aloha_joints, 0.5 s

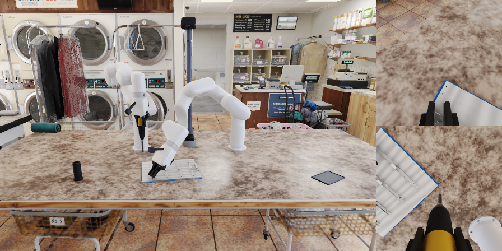R joints 40 -53 -21 152 -17 79 65, 295 -279 247, 0 2 -100, -57 -82 -1, 35. L joints -97 -52 143 96 116 18 -92, 524 -185 45, 44 -55 -71, -78 -63 1, 10. Camera 1715 -6 627, -96 0 -27, 0 100 0
[-1.693, -0.911, 2.489, 1.667, 2.033, 0.306, -1.604, 0.11, 0.702, -0.933, -0.371, 2.658, -0.288, 1.383, 1.137, 0.40]

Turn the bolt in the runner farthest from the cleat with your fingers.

[-1.682, -0.926, 2.492, 1.652, 2.032, 0.264, -1.560, 0.11, 0.702, -0.933, -0.369, 2.655, -0.288, 1.386, 1.137, 0.00]
